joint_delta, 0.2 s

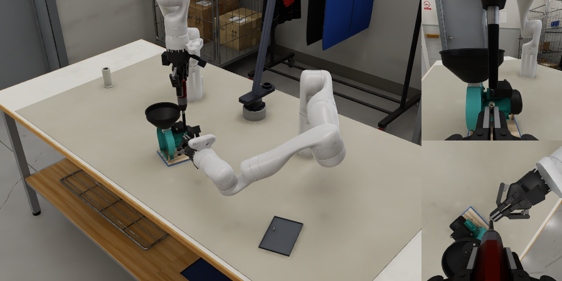R joints 34 40 -30 47 19 96 64, 459 79 339, 0 1 -100, 87 50 1, 30. L joints -39 89 -66 88 -8 62 114, 468 100 142, -34 -93 -12, -94 34 0, 2. Camera 1416 1238 1095, -57 -61 -54, -71 70 -4

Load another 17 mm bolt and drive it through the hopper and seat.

R500500500498500501500489 L498494497503497501496498
